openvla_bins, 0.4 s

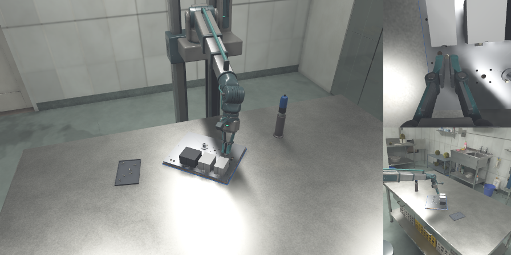R 143 91 1189, -8 96 28, -87 -21 45, 6. Base. Camera 831, -4 -82 -57

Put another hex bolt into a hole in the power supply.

126 147 134 130 122 129 17 128 128 128
